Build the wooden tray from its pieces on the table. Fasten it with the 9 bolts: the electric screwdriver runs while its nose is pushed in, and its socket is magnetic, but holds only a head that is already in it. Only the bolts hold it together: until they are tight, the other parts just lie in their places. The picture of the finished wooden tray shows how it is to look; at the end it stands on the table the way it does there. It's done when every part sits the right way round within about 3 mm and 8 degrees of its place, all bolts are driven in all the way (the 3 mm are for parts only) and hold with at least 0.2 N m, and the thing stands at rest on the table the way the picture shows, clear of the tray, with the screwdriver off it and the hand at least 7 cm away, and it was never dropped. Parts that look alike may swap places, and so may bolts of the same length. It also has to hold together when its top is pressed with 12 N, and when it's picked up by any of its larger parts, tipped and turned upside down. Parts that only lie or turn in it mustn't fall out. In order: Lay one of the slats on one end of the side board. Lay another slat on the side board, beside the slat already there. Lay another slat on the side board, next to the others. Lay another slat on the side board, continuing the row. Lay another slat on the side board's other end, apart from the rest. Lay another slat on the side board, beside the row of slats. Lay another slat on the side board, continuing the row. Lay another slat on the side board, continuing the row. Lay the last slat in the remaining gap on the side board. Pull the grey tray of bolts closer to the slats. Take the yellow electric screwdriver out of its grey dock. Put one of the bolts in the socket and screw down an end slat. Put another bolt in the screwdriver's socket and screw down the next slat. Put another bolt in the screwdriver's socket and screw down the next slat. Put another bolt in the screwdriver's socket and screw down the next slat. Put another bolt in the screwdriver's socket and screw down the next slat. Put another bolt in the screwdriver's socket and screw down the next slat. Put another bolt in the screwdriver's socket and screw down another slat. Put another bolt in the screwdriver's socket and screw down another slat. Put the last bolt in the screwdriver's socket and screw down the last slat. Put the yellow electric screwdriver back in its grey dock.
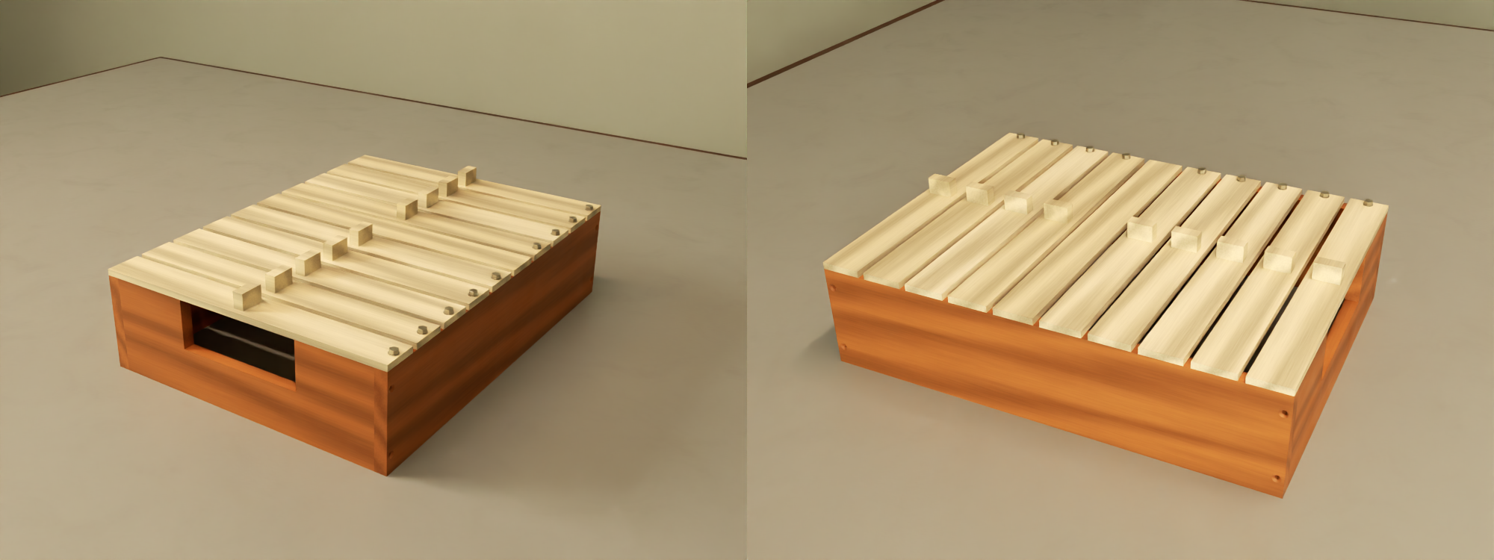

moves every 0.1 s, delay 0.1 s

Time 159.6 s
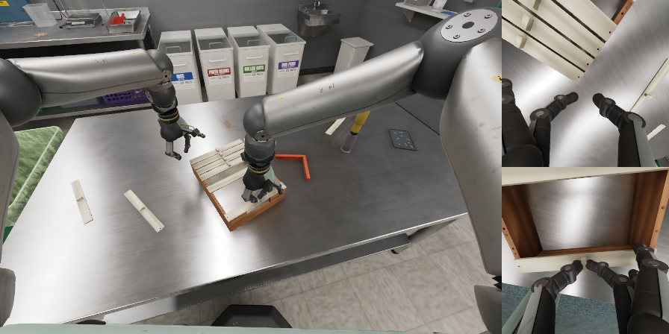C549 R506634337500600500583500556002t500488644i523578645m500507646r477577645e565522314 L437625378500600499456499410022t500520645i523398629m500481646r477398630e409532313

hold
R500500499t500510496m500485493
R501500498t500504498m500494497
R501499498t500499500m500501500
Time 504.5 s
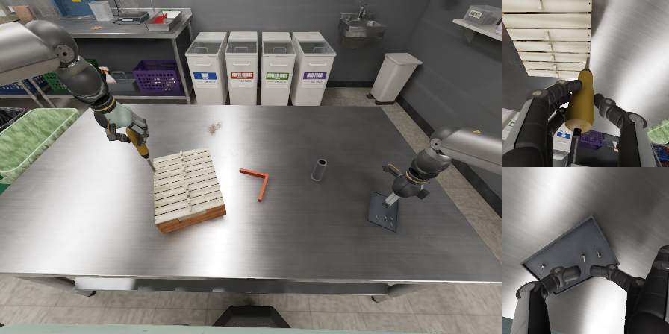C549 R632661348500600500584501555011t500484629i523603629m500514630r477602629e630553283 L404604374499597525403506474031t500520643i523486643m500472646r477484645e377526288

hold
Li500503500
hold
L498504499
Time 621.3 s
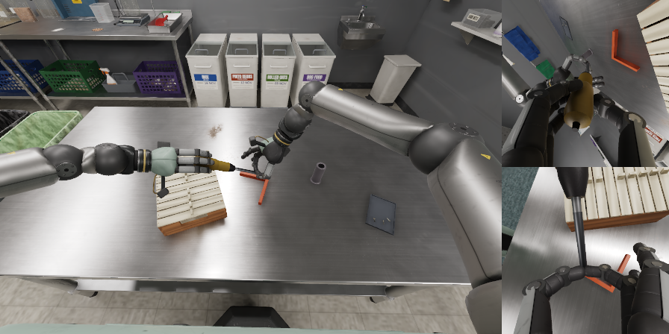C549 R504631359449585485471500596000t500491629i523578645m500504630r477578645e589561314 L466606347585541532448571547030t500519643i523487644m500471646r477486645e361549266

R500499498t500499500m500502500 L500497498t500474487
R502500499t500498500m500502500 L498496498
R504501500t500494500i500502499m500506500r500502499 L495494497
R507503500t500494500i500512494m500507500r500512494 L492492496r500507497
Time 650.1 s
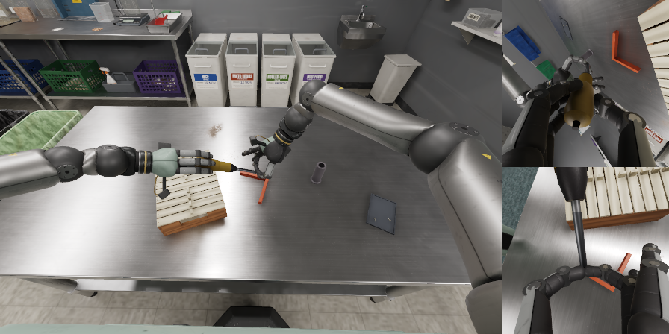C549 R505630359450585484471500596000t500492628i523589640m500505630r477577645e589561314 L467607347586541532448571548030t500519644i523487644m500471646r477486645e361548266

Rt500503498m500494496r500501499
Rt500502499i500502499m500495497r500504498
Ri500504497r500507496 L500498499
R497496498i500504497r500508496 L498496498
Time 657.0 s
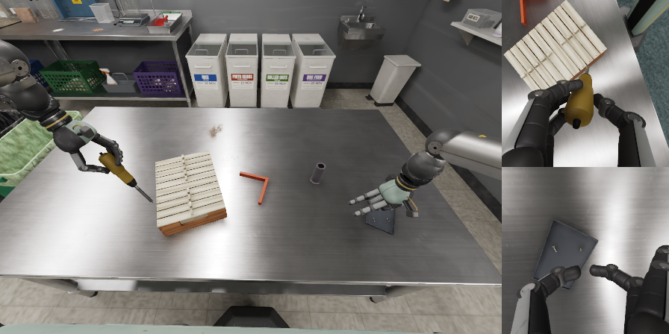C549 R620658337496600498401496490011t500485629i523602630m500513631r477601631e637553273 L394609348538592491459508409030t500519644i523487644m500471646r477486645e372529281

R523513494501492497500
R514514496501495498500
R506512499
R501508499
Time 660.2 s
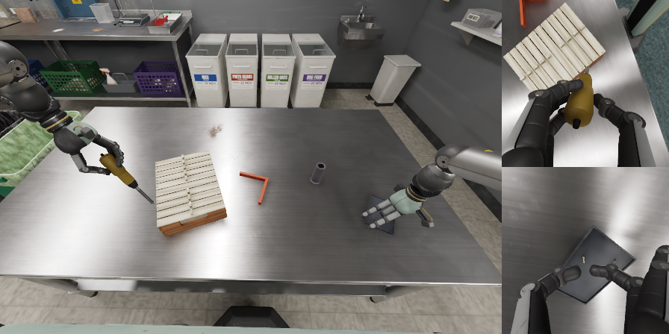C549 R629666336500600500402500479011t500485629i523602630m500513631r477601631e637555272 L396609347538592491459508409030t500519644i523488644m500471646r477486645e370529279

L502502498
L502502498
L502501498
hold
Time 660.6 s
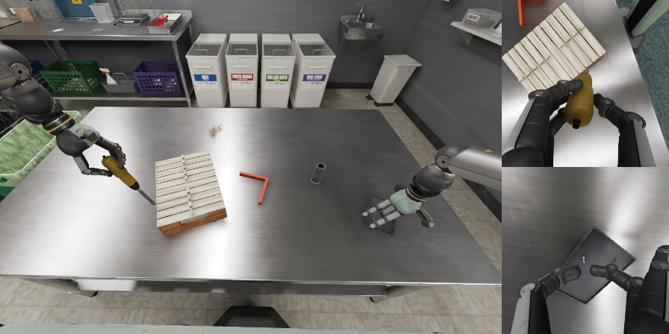C549 R629666336500600500402500479011t500485629i523602630m500513631r477601631e637555272 L397610346538592491459508409030t500519644i523488644m500471646r477486645e370530279

L501500498
L501500497i500506497
L501500497
L501500498
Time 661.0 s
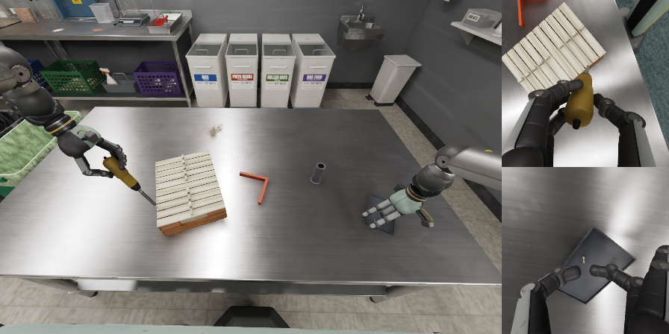C549 R629666336500600500402500479011t500485629i523602630m500513631r477601631e637555272 L397611346538592491459508409030t500519644i523488644m500471646r477486645e369530279

hold
R500499499 L501499499
hold
hold
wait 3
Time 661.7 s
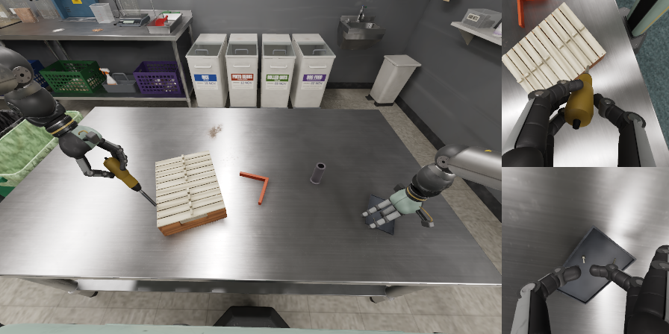C549 R629666336500600500402500479011t500485629i523602630m500513631r477601631e637555272 L397611346538592491459508409030t500519644i523488644m500471646r477486645e369530279

hold
hold
hold
hold
hold
hold
L500499498
L501500498
L501500498i500505498
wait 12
L506497497501500503500
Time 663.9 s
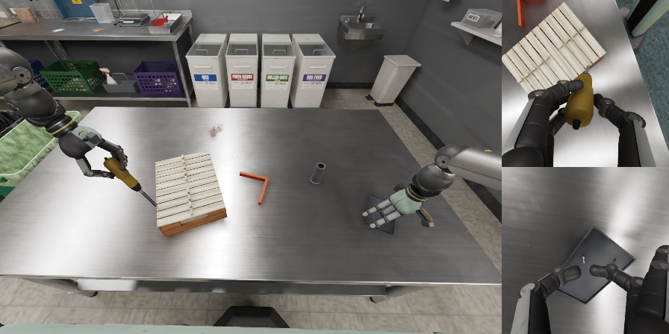C549 R629666336500600500402500479011t500485629i523602630m500514631r477601631e637555273 L397611346538592491459508409030t500519644i523488644m500471646r477486645e369531279

L513493495502501507500
L520491491504501511500
L525490488507500514500
L528492485508500515500
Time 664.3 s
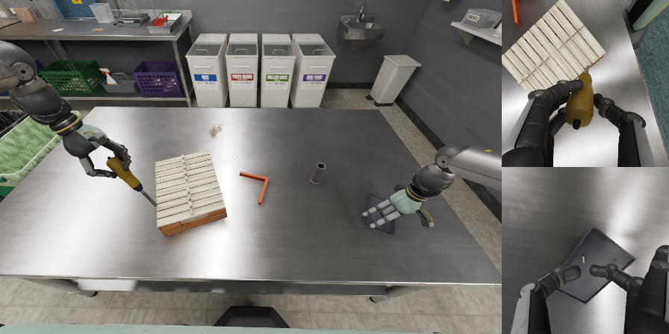C549 R629666336500600500402500479011t500485629i523602630m500513631r477601631e637555272 L403609344526596495458507410030t500519644i523488644m500471646r477486645e367529275

L528494485508500515500
L527496485508500515500e507485504
L526497486508500514500e513477508
L517496490505500509500
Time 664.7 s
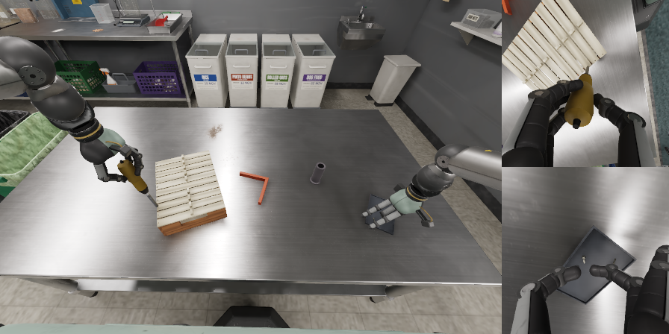C549 R629666336500600500402500479011t500485629i523602630m500513631r477601631e637555273 L414607338504600507456508411030t500519644i523488644m500471646r477486645e370523275

hold
hold
hold
hold
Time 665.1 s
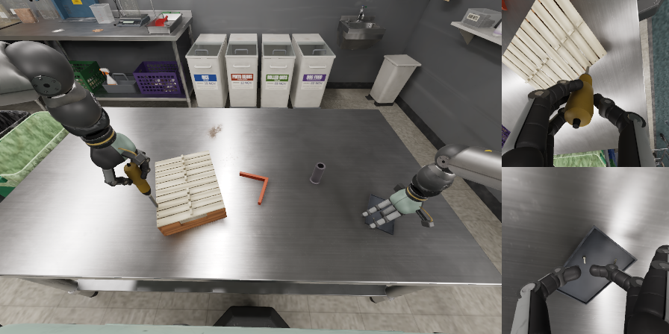C549 R629666336500600500402500479011t500485629i523602630m500513631r477601631e636555273 L417607337498599510456508411030t500519644i523488644m500471646r477486645e370521276

hold
hold
hold
hold
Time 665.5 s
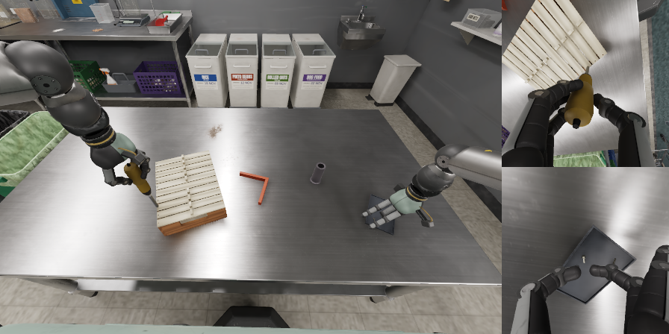C549 R629666336500600500402500479011t500485629i523602630m500513631r477601631e637555273 L417607337498600510456508411030t500519644i523488644m500471646r477486645e370522276

hold
hold
L500498498501500500500
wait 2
Li500506497
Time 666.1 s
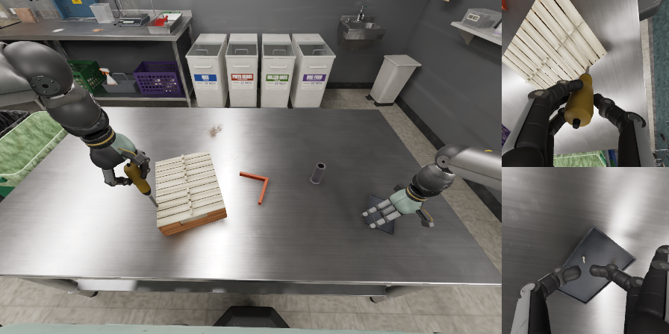C549 R629666336500600500402500479011t500485629i523602630m500513631r477601631e637555272 L417607336498599510456509411030t500519644i523488644m500471646r477486645e370522276

L500499499
hold
L500501499
L500503499
L500504498
L499505498
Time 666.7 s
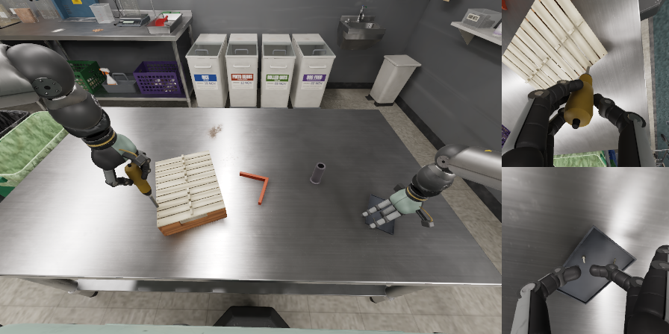C549 R629666336500600500402500479011t500485629i523602630m500513631r477601631e636555273 L417608337498599511456509411030t500519644i523488644m500471646r477486645e370522276

hold
L499503498499500500500
L499503498
hold
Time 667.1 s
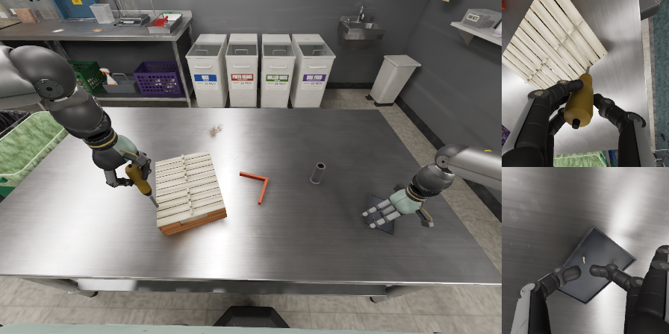C549 R629666336500600500402500479011t500485629i523602630m500513631r477601631e636555273 L417608337498599510456508411030t500519644i523488644m500471646r477486645e370522277

hold
hold
hold
L499503498
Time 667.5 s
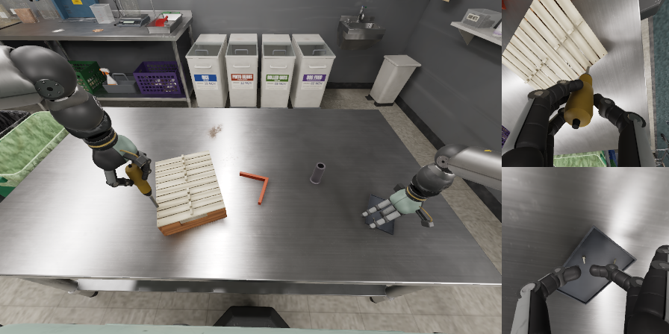C549 R629666336500600500402500479011t500485629i523602630m500513631r477601631e636555273 L417608337498599511456508411030t500519644i523488644m500471646r477486645e370522277

hold
hold
L499503498
hold
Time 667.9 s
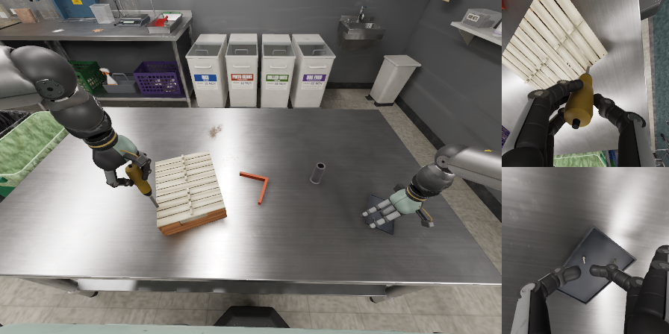C549 R629666336500600500402500479011t500485629i523602630m500513631r477601631e636555273 L417608337498599511456508411030t500519644i523488644m500471646r477486645e370522277

hold
L499503497
hold
L498503498
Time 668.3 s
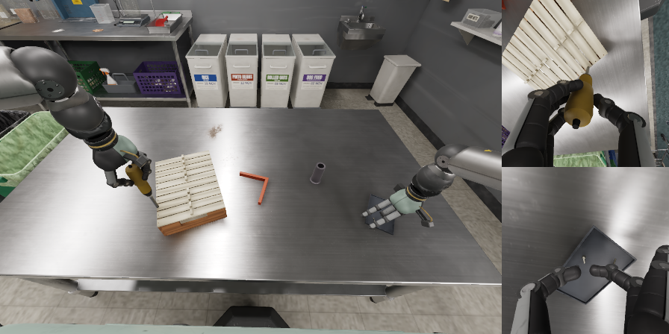C549 R629666336500600500402500479011t500485629i523602630m500514631r477601631e636555273 L417608337498599511456508411030t500519644i523488644m500471646r477486645e370522277

hold
hold
L499504498
hold
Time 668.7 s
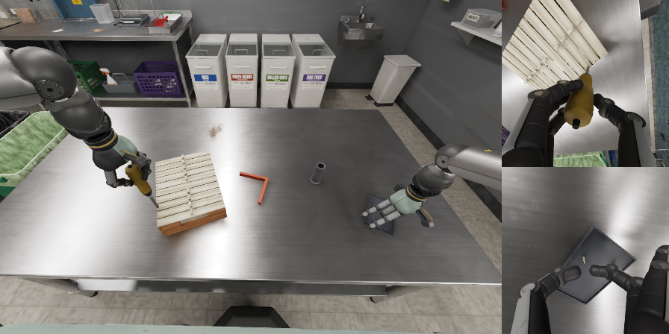C549 R629666336500600500402500479011t500485629i523602630m500514631r477601631e636555273 L417609337498599511456508411030t500519644i523488644m500471646r477486645e370523277

hold
hold
hold
hold
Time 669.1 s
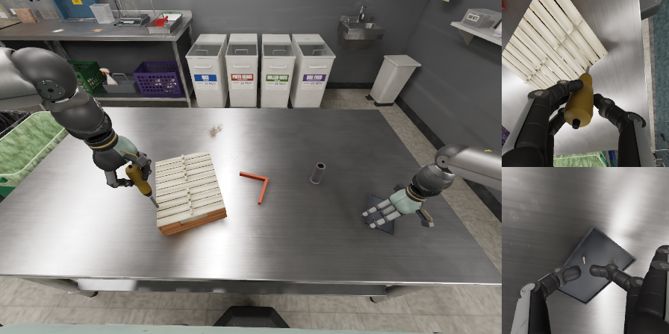C549 R629666336500600500402500479011t500485629i523602630m500513631r477601631e636555273 L417609337498599511456508411030t500519644i523488644m500471646r477486645e370523277

hold
L499503498
hold
hold
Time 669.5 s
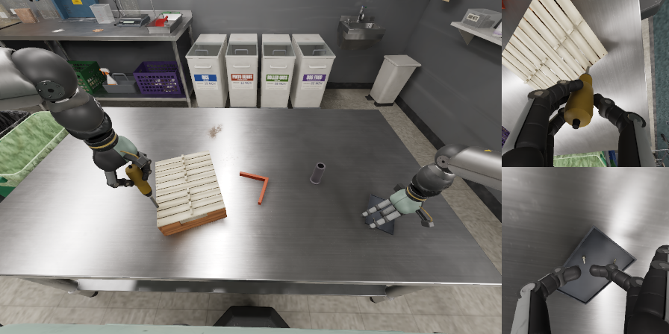C549 R629666336500600500402500479011t500485629i523602630m500513631r477601631e636555273 L417609337498599511456508411030t500519644i523488644m500471646r477486645e370523277

Li500505498
L500503498
hold
hold
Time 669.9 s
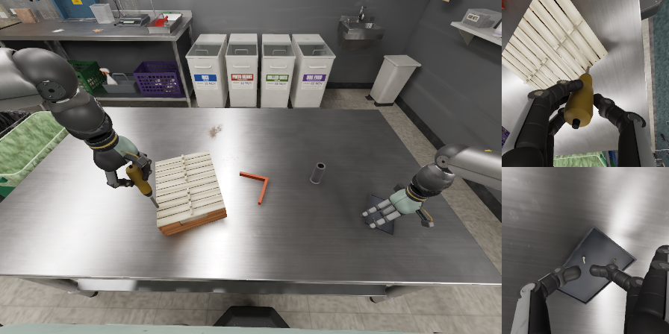C549 R629666336500600500402500479011t500485629i523602630m500514631r477601631e636555273 L417609337498599510456508411030t500519644i523488644m500471646r477486645e370523277

hold
hold
hold
L499503499
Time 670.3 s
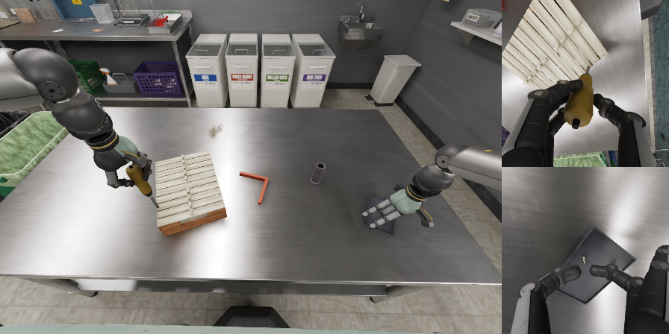C549 R629666336500600500402500479011t500485629i523602630m500513631r477601631e636555273 L417609337498599510456508411030t500519644i523488644m500471646r477486645e370523277

hold
L499503498
Li500507498
Li500506498
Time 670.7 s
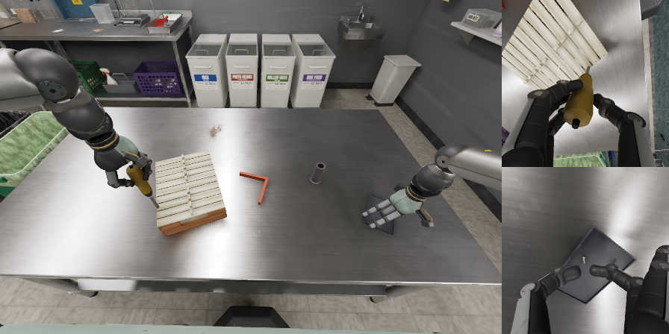C549 R629666336500600500402500479011t500485629i523602630m500513631r477601631e636555273 L417609337498599510456508411030t500519644i523488644m500471646r477486645e370523277

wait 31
Li500506497
hold
hold
L499502498
hold
hold
hold
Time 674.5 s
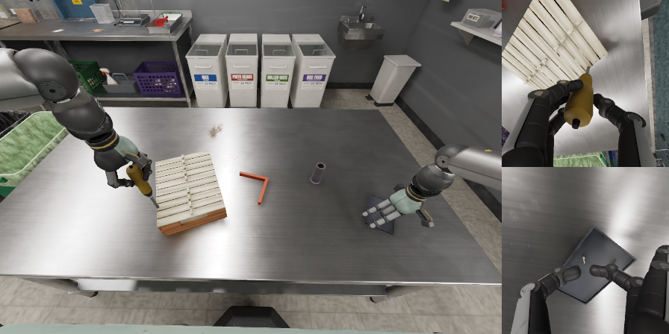C549 R629666336500600500402500479011t500485629i523602630m500513631r477601631e636555273 L417609337498599510456508411030t500519644i523488644m500471646r477486645e370523277

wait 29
Li500505498
hold
hold
hold
Lr500504499
R499502500500499500500 L499500498
R499505500500498500500 L498497497500500499500
R500508500500497500500 L494498489505500497500
R500511500500497500500 L489500480511500494500
R499509499 L485502473515500492500
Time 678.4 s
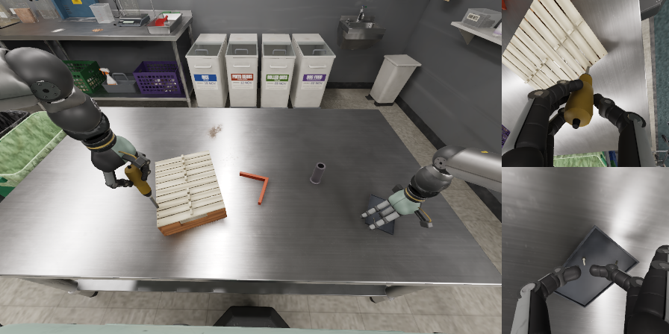C549 R629669336500600500403500476011t500485629i523602630m500513631r477601631e635556274 L416608334500599515456514411030t500519644i523488644m500471646r477486645e363528267

R498506498501499500500 L485504471516500491500
R499504499501499500500 L487505472516500491500
R500503499t500501500m500499500r500502498 L488505474516500492500
Rt500504500m500495500 L491501479513500494500
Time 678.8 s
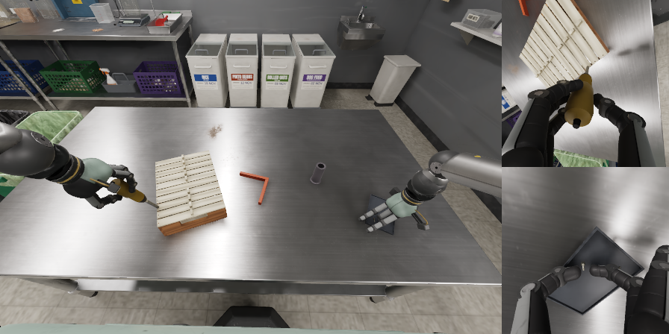C549 R630672336500600500403500474011t500485629i523602630m500513631r477601631e635558275 L411611324513591538459540418030t500519644i523488644m500471646r477486645e355556237

Rt500505500 L494495486509500496500e504533462
Rm500495500r500502498 L499494495504502497500
Rt500504500m500495500 L505497501502505498500
Rt500504500m500495500 L513496508503512498500e499491502
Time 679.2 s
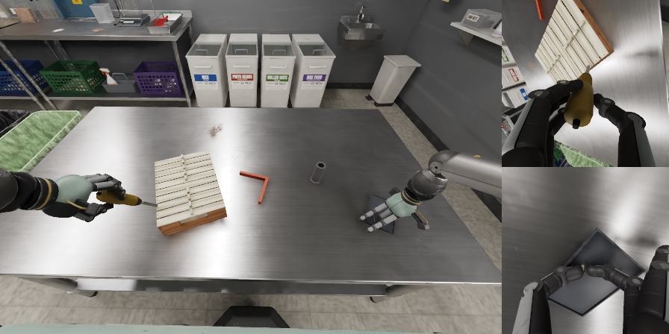C548 R629671337500600500403500474002t500489629i523602630m500508631r477600631e635557275 L409609320519586548460551424030t500519644i523488644m500471646r477486645e356564227

Rt500504500 L520496510504518498500
R500498499t500499500m500499500 L527494512507523497500
R500500498t500501498i500500499m500496497r500502498 L531492514509526497500
R500500499t500503497i500497503m500493495r500499501 L533492516510528496500
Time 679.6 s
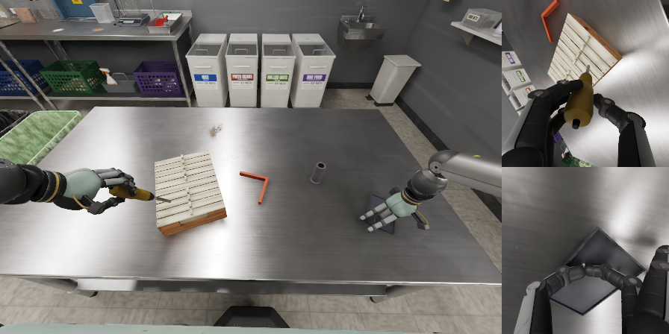C549 R629671336500600500403500474000t500491629i523602630m500506631r477600632e635557275 L419608325535581547443558442030t500519644i523488644m500471646r477486645e355559230

R501498499t500505497i500495504m500492495r500496503 L533493517512527495500
R501495500i500494504r500494504 L533494517514526495500
R501494499i500494504m500492495r500494505 L534493516515526495500
R500493499t500505497i500493505m500491495r500493505 L534493516516526494500
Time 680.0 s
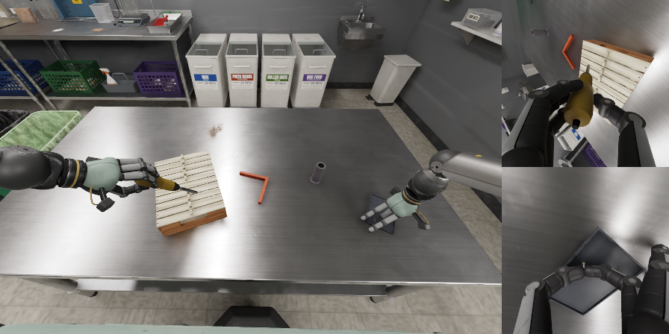C549 R630670336500600500403500474000t500491629i523595636m500505630r477594636e636557274 L434605332557571542430569480030t500519644i523488644m500471646r477486645e355554238

R499492500i500493504r500493504 L533494516517524494500r500505498
R493490501499503501500i500493504r500494504 L533494516518523493500
R484487502499506502500i500493504r500494503 L533494516519522493500
R472485505499509503500i500493504r500493504e496494508 L530495515517518493500
